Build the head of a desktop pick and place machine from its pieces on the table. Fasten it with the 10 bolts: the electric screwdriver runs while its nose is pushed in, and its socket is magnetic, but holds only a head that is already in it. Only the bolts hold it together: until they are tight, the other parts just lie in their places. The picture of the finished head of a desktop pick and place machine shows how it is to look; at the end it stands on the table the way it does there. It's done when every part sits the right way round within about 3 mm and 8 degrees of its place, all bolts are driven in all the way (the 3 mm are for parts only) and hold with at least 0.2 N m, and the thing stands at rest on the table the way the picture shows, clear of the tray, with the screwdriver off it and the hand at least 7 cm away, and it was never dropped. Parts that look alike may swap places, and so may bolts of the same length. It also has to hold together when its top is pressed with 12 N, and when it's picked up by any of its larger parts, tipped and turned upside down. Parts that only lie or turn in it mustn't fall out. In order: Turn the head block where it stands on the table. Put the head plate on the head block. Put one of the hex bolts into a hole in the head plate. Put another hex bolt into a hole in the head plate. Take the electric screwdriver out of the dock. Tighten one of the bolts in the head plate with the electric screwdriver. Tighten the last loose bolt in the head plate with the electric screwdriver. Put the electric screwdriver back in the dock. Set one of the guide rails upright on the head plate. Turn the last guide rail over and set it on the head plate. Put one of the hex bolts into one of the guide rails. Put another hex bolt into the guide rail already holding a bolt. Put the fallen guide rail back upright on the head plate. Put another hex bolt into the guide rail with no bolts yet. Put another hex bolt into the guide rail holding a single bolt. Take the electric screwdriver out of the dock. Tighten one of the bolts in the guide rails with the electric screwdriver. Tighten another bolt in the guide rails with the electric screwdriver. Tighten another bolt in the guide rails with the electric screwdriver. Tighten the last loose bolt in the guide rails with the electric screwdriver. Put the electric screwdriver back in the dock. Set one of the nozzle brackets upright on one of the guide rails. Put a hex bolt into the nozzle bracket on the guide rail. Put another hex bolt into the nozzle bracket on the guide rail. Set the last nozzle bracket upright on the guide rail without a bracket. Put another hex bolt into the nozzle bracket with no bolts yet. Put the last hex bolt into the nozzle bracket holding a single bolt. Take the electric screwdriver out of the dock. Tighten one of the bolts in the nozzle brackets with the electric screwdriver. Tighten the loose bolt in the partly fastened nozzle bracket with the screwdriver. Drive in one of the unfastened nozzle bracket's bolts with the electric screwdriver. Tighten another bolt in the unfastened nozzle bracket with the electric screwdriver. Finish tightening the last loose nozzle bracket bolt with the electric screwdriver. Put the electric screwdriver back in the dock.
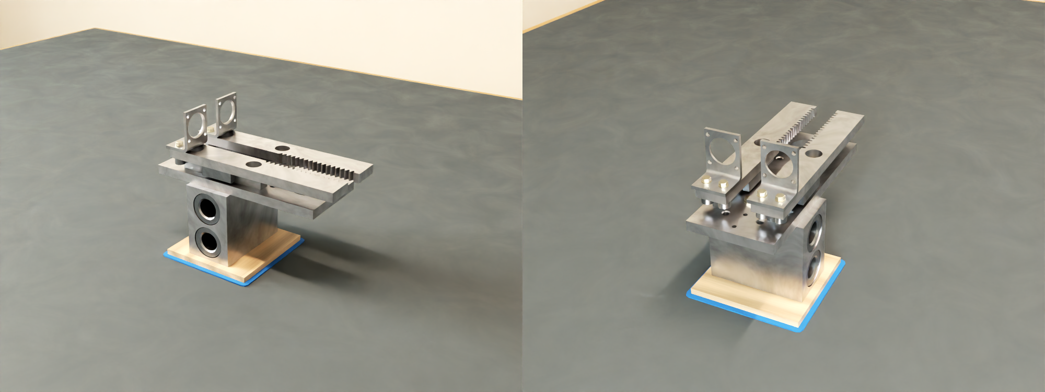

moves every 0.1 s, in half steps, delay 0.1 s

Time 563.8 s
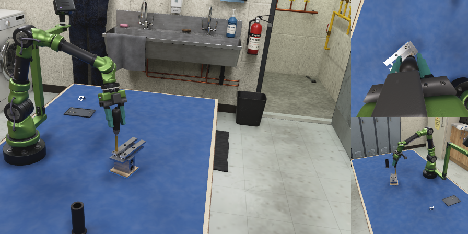C525 R452656556521594472418501443040e366579576

hold
hold
hold
hold
hold
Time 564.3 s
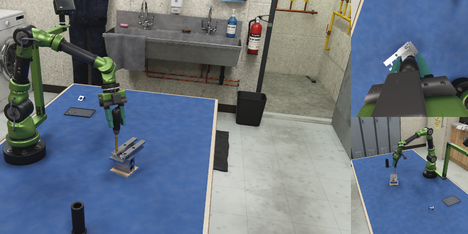C525 R452656556520594472418501443040e366579576

R498510500
R498510502
hold
hold
hold
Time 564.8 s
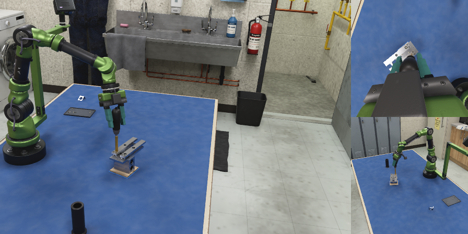C525 R452656556521594472418501443040e366579576

R498512502
hold
R498512500
hold
hold
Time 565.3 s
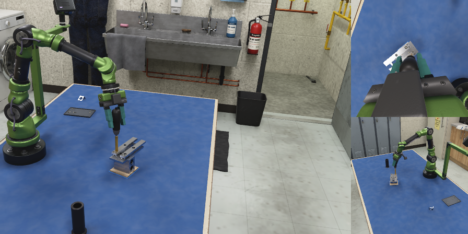C525 R452656556521594472418501443040e366579576

hold
hold
hold
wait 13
R498510500
R498502500
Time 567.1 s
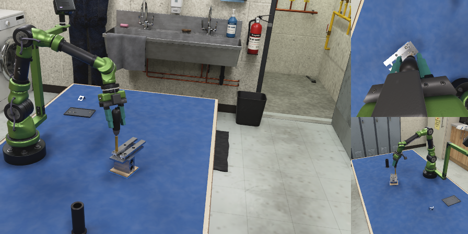C525 R452656556521594472418501443040e366579576

R498492498
R498482498
R500470498
R514468491
R531478483
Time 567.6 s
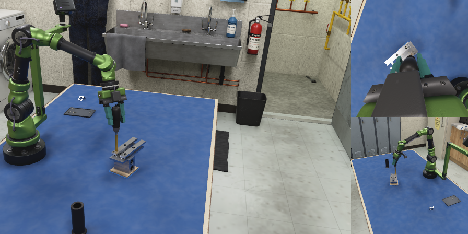C525 R452651555521594472418501443040e366578576

R539488482
R538494484
R526496489
R515496493
R505498497
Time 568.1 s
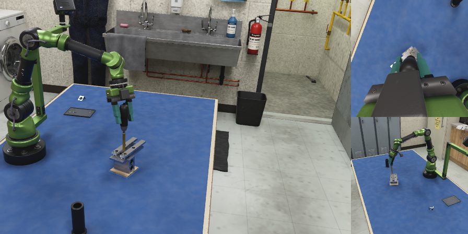C525 R460649552520594472418501443040e373580575

hold
hold
R500498500
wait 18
R500502500
R500506502
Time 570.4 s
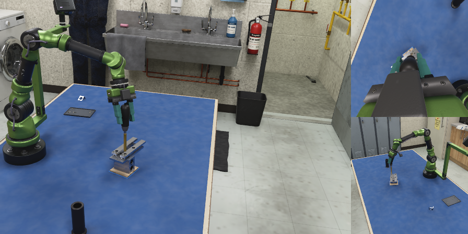C525 R461649551521594472418501443040e373581575

R500510502
R500512502
R500510500
R500506500
hold
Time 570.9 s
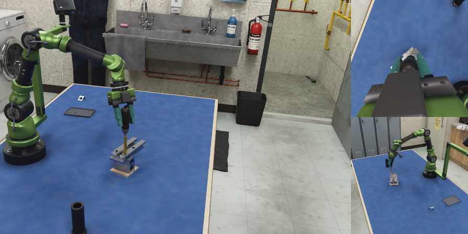C525 R461652551521594472418501443040e374581575

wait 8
R498500500
hold
R500500500
hold
R500500500
R500500500
R500502500
hold
R500504500
hold
hold
hold
hold
hold
hold
hold
R498502500
R498498500
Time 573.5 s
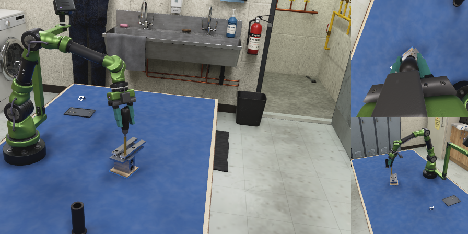C525 R461652551521594472418501443040e374581575

R500494500
hold
hold
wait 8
R500500500
R500502500
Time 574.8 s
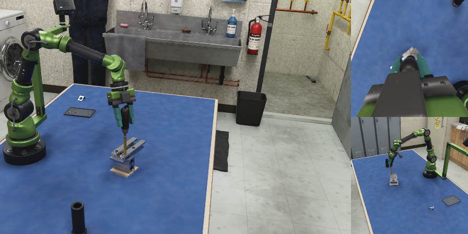C525 R461652551521594472418501443040e374581575

R500502498
hold
R500500498
R500500500
R502500500
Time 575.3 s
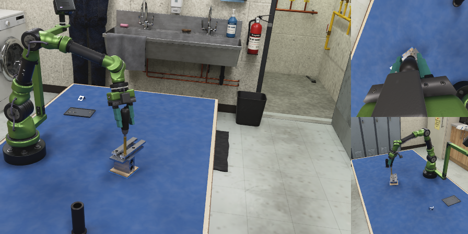C525 R461653551521594472418501443040e374581575

R502500500
R500500500
hold
hold
hold
R500500500
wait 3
